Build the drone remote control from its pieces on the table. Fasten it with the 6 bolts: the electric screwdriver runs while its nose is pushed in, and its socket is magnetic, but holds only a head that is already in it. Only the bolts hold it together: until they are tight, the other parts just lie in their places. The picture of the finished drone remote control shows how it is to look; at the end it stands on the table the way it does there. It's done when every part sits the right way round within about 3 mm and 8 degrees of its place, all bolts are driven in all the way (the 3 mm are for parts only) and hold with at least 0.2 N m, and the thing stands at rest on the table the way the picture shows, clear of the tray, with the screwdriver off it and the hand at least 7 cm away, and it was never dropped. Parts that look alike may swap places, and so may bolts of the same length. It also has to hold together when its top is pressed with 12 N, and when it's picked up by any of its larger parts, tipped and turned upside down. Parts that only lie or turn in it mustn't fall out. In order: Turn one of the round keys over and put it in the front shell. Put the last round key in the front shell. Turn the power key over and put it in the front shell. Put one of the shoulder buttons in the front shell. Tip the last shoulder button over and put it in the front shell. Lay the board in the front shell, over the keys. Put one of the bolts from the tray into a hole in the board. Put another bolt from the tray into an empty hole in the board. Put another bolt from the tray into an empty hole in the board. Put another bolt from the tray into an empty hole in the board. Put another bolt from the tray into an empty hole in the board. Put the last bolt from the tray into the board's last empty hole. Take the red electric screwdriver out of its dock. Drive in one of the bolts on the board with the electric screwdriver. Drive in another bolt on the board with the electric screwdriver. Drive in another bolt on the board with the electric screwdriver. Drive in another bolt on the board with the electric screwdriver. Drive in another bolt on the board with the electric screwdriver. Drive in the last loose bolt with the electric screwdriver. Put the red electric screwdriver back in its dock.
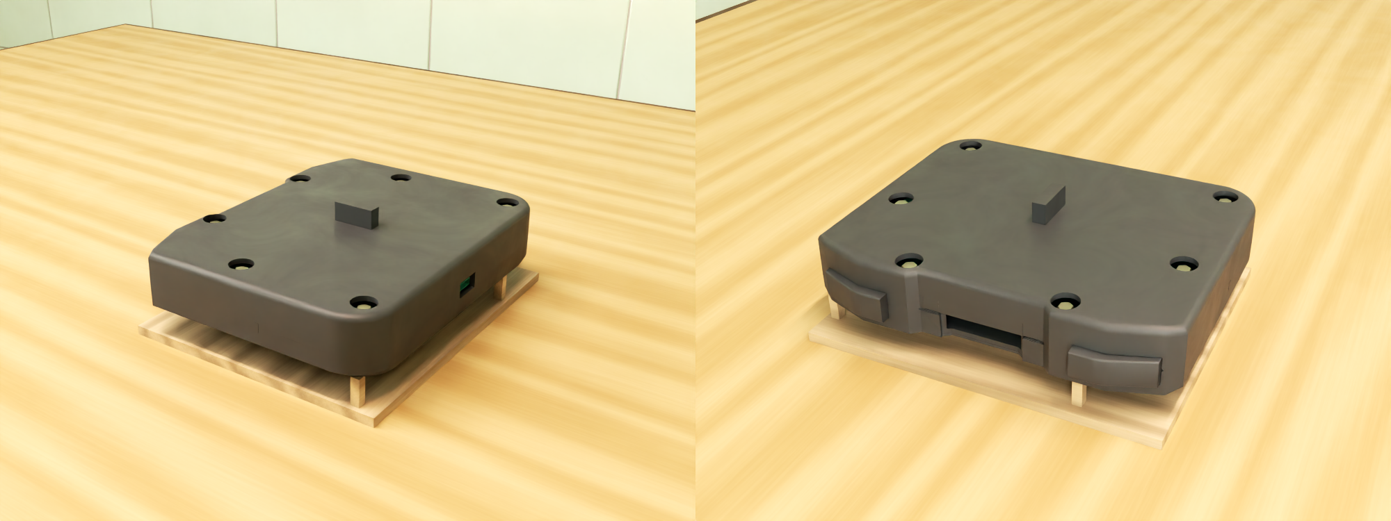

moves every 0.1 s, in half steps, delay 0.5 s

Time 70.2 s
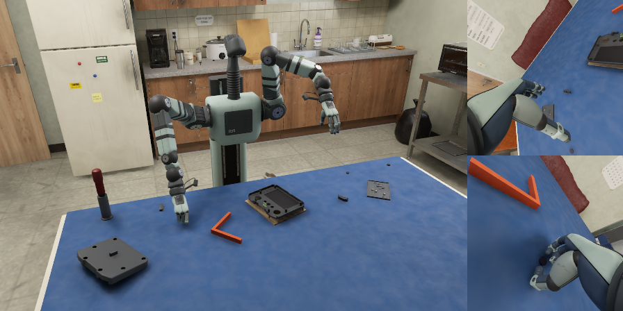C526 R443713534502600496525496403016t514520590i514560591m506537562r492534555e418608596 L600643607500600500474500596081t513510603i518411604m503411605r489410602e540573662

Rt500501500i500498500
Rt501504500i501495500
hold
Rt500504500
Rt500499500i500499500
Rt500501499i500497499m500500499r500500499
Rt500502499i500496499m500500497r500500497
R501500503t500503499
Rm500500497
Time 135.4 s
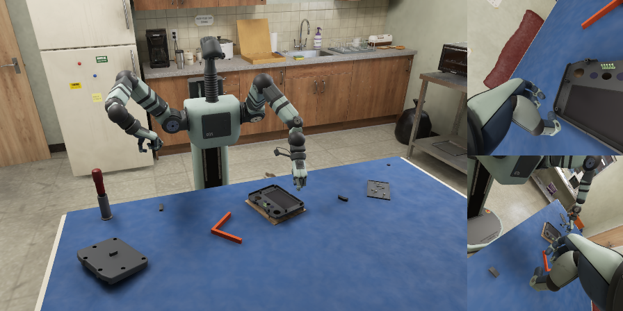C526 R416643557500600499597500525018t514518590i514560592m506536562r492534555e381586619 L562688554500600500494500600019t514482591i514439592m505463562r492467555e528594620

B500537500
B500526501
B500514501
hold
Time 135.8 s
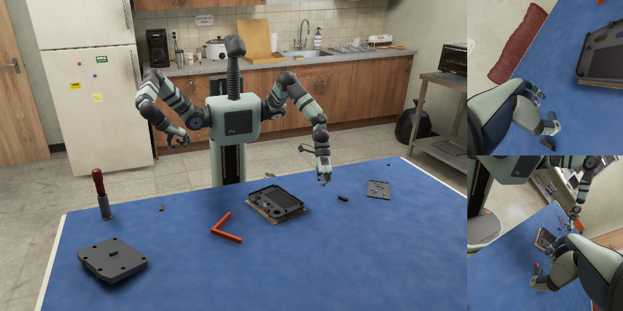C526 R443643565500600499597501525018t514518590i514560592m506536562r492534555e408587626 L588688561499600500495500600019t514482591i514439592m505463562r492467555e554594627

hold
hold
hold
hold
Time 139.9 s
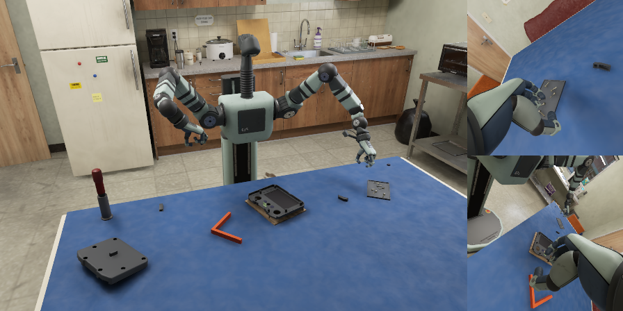C526 R457643568500600499597500526018t514518590i514560592m506536562r492534555e425587631 L645690602475596484445500584019t514482591i514439592m505463562r492467555e607593653

L577518567491480508500
L578520565494482506500
L576524563494486504500
L569528560495488503500
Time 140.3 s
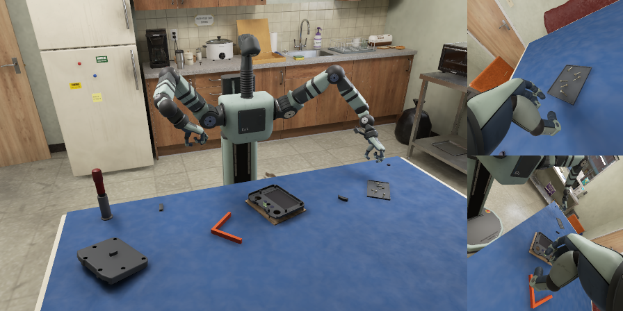C526 R457643568500600499597500526018t514518590i514560592m506536562r492534555e425587631 L663693617472592474431500573019t514482591i514439592m505463562r492467555e619598665

L555532550
L541532536
L524528523500498500500
L511518512
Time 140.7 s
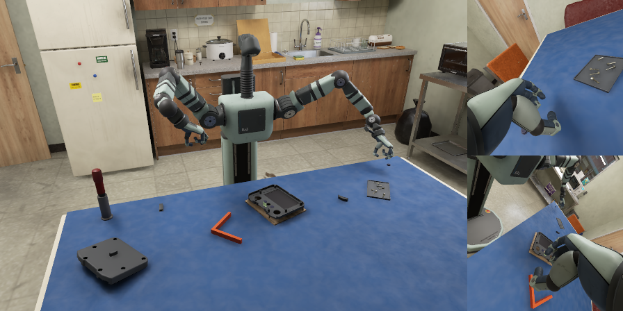C526 R457643569500600499597500526018t514518590i514560592m506536562r492534555e425587630 L680697631471589464421499562019t514482591i514439592m505463562r492467555e629608677

L502508507
hold
hold
hold
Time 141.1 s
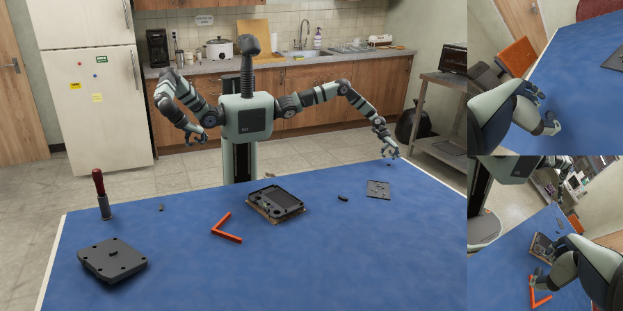C526 R457643569500600499597500526018t514518590i514560592m506536562r492534555e425587630 L693704642472587461418499558019t514482591i514439592m505463562r492467555e636621686

hold
hold
hold
hold
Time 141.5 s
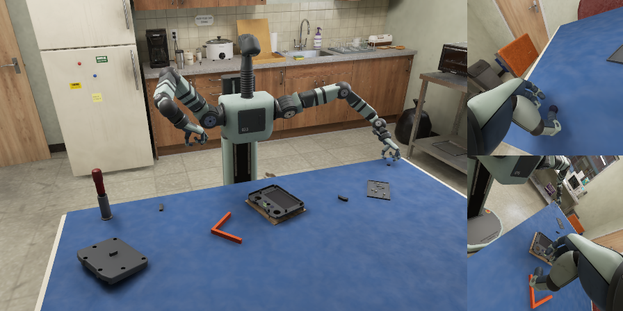C526 R457643568500600499597500526018t514518590i514560592m506536562r492534555e425587630 L695707644472587460418499557019t514482591i514439592m505463562r492467555e637624687

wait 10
Lt500498500i500502500
L498502499i500501500
L499506497498500499500t500497499i501503499r500500499
L497508497t500495498i501505498m500500497r500500498
L497508497t500494498i501506498r500500497
L497508497t500494499i500505499
L496508499i500504499m500500497r500500498
L498508499t500497500r500500498
L497508501t500504502i499497502m500500504r500500503
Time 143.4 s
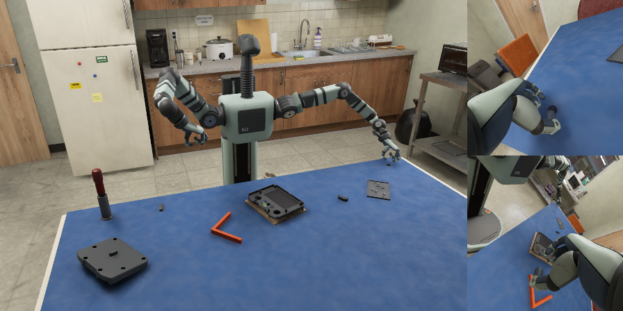C526 R457643568500600499597500526018t514518590i514560592m506536562r492534555e425587630 L694708643472587460418500557015t514480590i514441591m505463562r492467555e637625687

L497510501
L497508501
L497504501t500502500
L497504501
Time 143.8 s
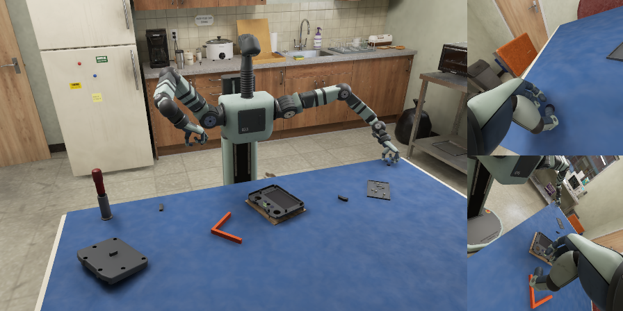C526 R457643568500600499597500526018t514518590i514560592m506536562r492534555e425587630 L694710642472587460418500557006t514474589i515447589m505463558r492467552e637626687

hold
L497502501
L497504501
L497498501i500499500
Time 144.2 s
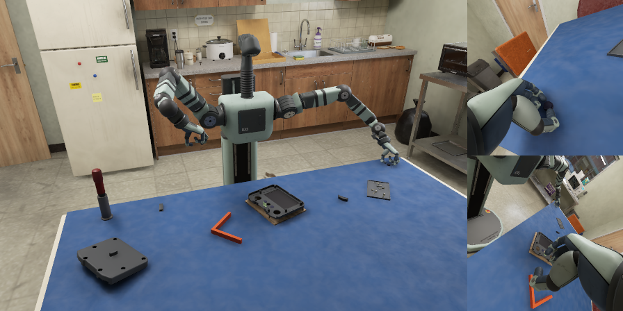C526 R457643569500600499597500526018t514518590i514560592m506536562r492534555e425587630 L694713642472587460418500557012t514478591i514444592m505463562r492467555e638628688

hold
hold
hold
hold
hold
